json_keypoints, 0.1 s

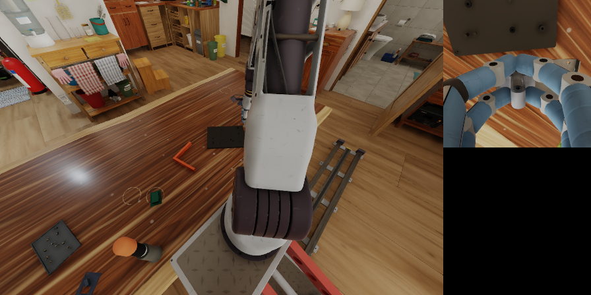R 610 -396 869, 1 -1 -100, 70 -72 2, 0, tips 18 -6 146, 18 5 145, -18 13 146, -18 -12 146. Base. Head -45 50. Camera 266 136 1376, 45 -45 -77, -71 -71 0
{"arm": {"points": [608.5, -395.3, 989.1, 603.4, -389.2, 869.0, 617.3, -403.6, 869.3], "thumb": [18.4, -6.2, 145.5], "index": [18.4, 4.8, 145.5], "middle": [-18.4, 13.3, 145.8], "ring": [-18.4, -12.2, 145.6]}, "base": [0.0, 0.0, 0.000], "head": [-0.785, 0.873]}

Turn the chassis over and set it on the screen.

{"arm": {"points": [634.5, -349.0, 988.1, 629.4, -342.8, 868.0, 643.9, -356.5, 868.3], "thumb": [18.4, 3.2, 140.7], "index": [18.4, -9.4, 137.8], "middle": [-18.4, -2.3, 139.0], "ring": [-18.4, 3.0, 138.6]}, "base": [0.0, -0.2, 0.000], "head": [-0.784, 0.873]}
